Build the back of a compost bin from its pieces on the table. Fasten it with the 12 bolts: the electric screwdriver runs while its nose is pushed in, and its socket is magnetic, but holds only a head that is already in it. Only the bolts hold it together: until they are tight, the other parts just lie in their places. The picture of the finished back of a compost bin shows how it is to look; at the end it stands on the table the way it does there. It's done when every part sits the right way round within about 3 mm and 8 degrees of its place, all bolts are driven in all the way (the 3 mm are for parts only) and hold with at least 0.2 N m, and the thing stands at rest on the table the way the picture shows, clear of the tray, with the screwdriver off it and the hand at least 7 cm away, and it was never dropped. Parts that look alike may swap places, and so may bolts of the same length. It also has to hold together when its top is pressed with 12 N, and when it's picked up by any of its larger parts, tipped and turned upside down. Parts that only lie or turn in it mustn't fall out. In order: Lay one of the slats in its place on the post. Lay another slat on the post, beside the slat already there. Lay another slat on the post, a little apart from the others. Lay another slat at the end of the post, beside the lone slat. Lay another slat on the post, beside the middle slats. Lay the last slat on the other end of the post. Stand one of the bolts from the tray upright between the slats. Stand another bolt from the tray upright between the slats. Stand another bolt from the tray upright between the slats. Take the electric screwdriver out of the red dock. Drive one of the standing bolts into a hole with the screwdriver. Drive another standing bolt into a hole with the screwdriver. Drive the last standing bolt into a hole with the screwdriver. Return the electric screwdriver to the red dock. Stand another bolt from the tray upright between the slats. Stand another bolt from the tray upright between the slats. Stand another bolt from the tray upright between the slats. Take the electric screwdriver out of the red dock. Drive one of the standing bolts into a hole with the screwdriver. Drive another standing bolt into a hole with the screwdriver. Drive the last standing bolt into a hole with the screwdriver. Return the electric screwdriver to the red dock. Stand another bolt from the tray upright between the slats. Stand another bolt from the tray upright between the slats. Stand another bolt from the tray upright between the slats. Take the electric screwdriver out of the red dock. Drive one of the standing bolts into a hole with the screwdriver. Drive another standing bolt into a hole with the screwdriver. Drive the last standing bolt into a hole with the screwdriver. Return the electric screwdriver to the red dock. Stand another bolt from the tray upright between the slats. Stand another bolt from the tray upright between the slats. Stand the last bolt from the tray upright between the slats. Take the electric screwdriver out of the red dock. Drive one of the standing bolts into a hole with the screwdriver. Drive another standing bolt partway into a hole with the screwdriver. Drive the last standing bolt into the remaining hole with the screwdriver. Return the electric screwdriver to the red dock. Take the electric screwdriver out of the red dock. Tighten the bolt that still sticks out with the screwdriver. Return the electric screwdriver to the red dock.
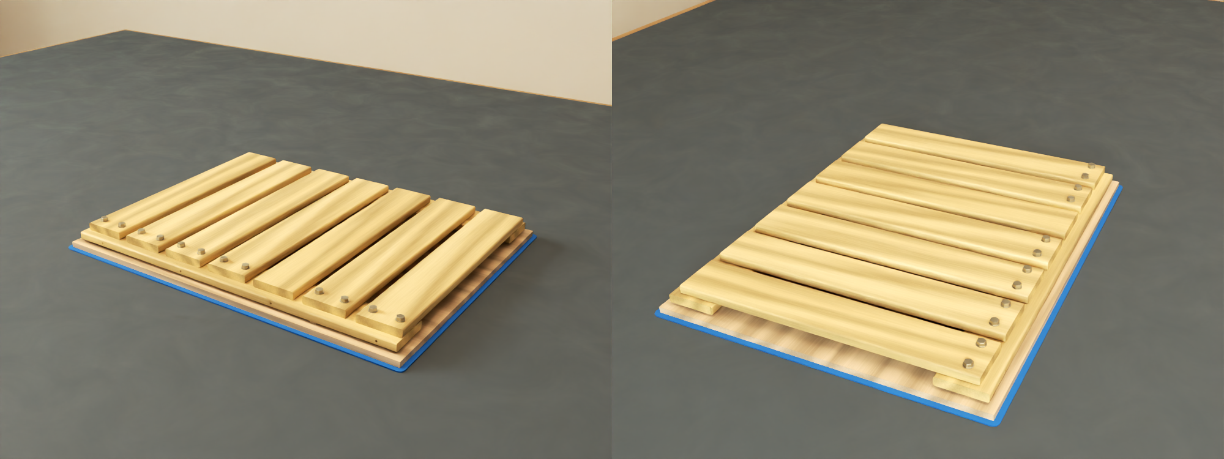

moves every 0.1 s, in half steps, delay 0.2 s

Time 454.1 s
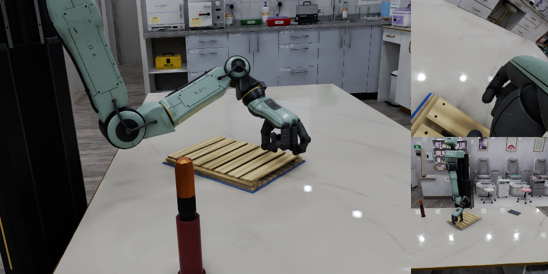C519 R545601510505600497573494432030t522523629i522590631m508552590r487549580e442572493

hold
hold
R500500500
hold
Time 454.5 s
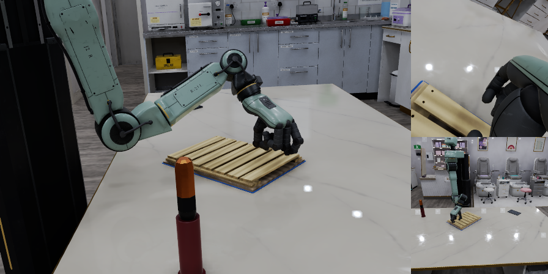C519 R541600508501600502573501432030t522523629i522590631m508552590r487549580e441572493

hold
hold
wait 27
R494500492502500503500
R484502482505500506500
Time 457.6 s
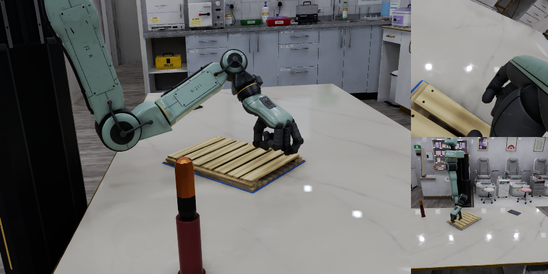C519 R541600508501600501573501432030t522523629i522590631m508552590r487549580e441572493

R475504474505500506500
R471504469506500508500
R471506469506500508500
R471506469506500508500
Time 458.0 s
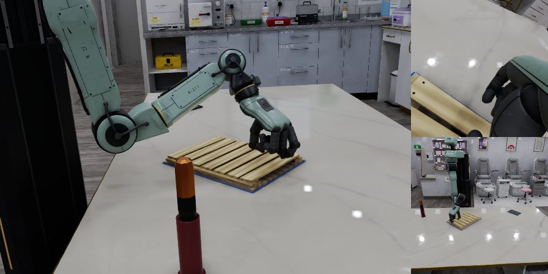C519 R536600503495600506573507432030t522523629i522590631m508552590r487549580e437573490

R471506469507500510500
R474506469507500510500
R474506469506500508500
R471508469506500508500
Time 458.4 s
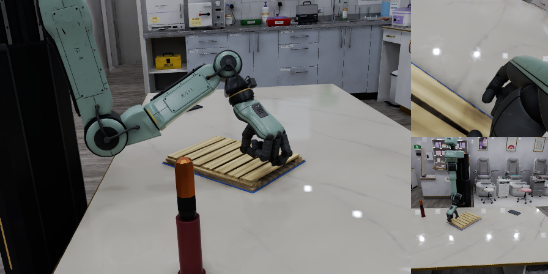C519 R529602497489599511573516433030t522523629i522590631m508552590r487549580e433574487

R471508469506500508500
R471506469506500508500
R478510474505500506500
R488516484502500503500
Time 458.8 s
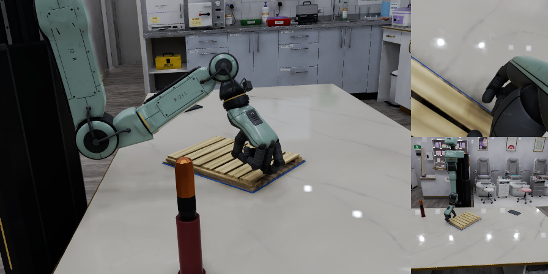C519 R522603490483597516571523434030t522523629i522590631m508552590r487549580e429574485

R494516495501500502500
R494510502
R495504504
R497502502
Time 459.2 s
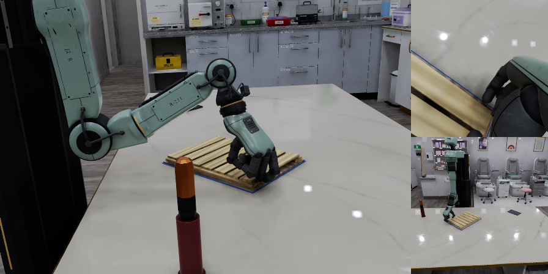C519 R520606488482597518571526435030t522523629i522590631m508552590r487549580e426575485

R497500502
R497500502
R497500502
R497500502
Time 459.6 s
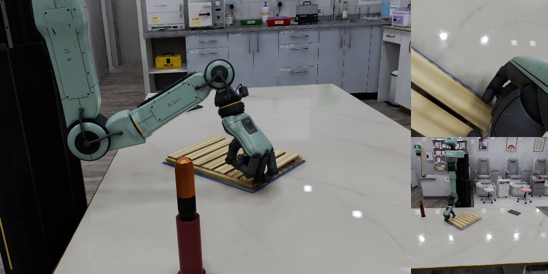C519 R520606489482597518571525434030t522523629i522590631m508552590r487549580e425575485

R497500502
R497500502
hold
R502496499
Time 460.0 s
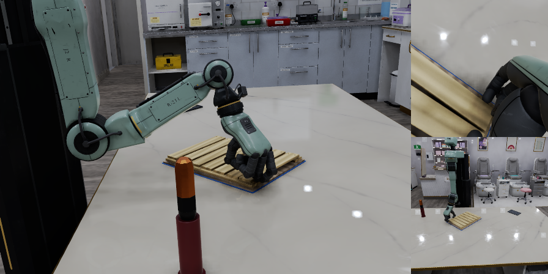C519 R519606490482597518571525434030t522523629i522590631m508552590r487549580e425575485

R503488498
R505480496
R515482506
R527488522499500498500
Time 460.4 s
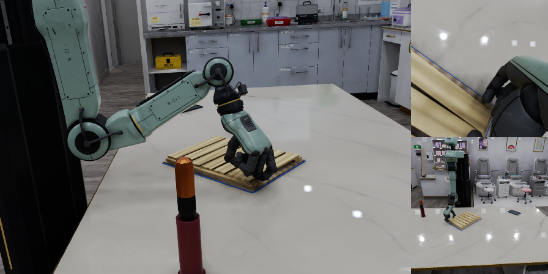C519 R519604489482597518571525434030t522523629i522590631m508552590r487549580e426575485

R535492533496500495500
R543494540494500495500
R547494542495500496500
R547492542496500495500
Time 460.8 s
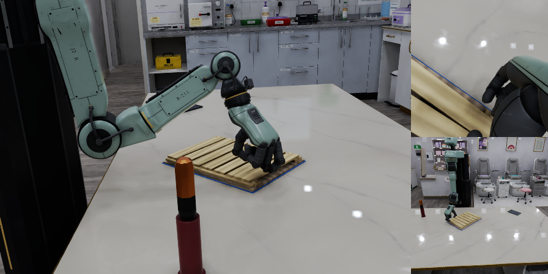C519 R527602496484598515572522434030t522523629i522590631m508552590r487549580e434574487

R541492537498500494500
R532492529498500494500
R519496518
R508498507
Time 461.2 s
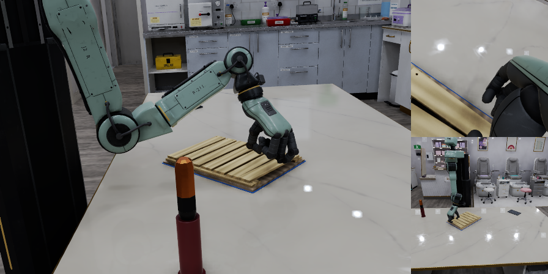C519 R536600504488598512572518433030t522523629i522590631m508552590r487549580e442572490

hold
hold
hold
R500500500
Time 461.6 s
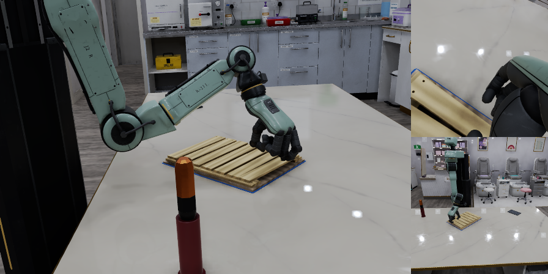C519 R537600504488599512572517433030t522523629i522590631m508552590r487549580e443572491

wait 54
R500492500
R500480500
R500472500
R500472500
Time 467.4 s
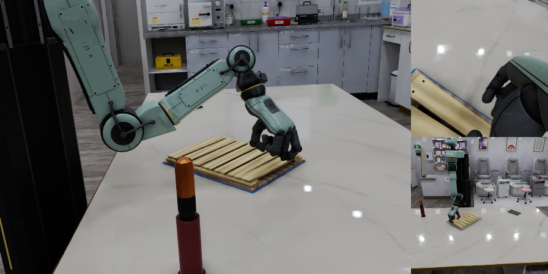C519 R537599505488599513572517433030t522523629i522590631m508552590r487549580e444572491

R500480500
R500490500
hold
hold
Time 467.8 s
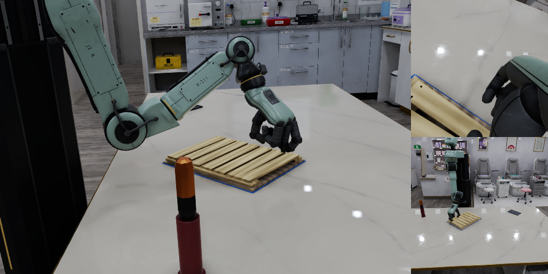C519 R537594505488599513572517433030t522523629i522590631m508552590r487549580e446572492

hold
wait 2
B498500499
R499500496 B493500494
R499500486500502500500 B485500486
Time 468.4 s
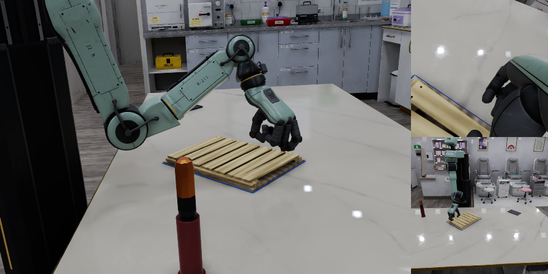C519 R537594505488598513572517433030t522523629i522590631m508552590r487549580e445571492

R497500477500506500500 B475501478
R497498472500506500500 B467501471
R497496472499506498500 B460501466
R496498475499506498500 B454502461
